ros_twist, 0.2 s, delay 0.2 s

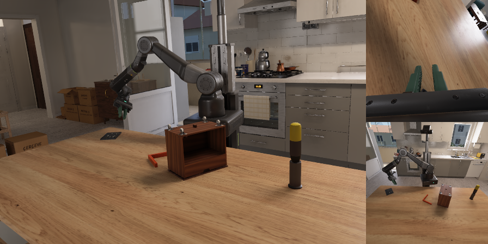R 165 -537 137, 71 40 -58, 70 -47 53, 20. Base. Camera 1608 633 503, -86 -45 -23, -45 89 -7

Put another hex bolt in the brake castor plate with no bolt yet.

twist: {linear: {x: -0.026, y: -0.100, z: -0.049}, angular: {x: 0.42, y: 0.02, z: -0.57}}
gripper: {position: 0.020}
cmd_vel: {linear: {x: 0.000, y: 0.000}, angular: {z: 0.00}}
